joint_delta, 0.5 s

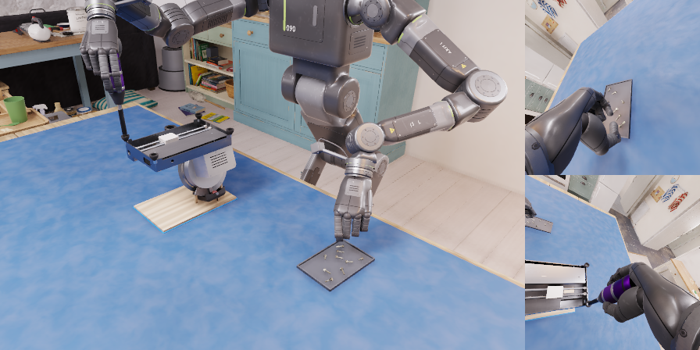R joints 75 10 -36 56 62 -85 -25, 631 -67 332, -1 2 -100, 57 82 1, 28, tips 15 28 124, 24 71 125, 5 71 125, -10 43 56, -22 42 51. L joints -4 60 -21 111 16 -60 68, 390 414 36, 2 2 -100, -90 -44 -3, 4, tips 17 -33 107, 18 -61 108, 6 -44 75, -10 -40 66, -21 -39 60. Torso joints 346. Base. Camera 1058 834 621, -62 -62 -49, -71 70 0

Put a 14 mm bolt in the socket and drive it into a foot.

R490484541501463481490485t503530489i497484496m500485495r500500500l500500500 L500501501501500500500499t500500500i500500500m500500500r500499499l500500500 B500500500
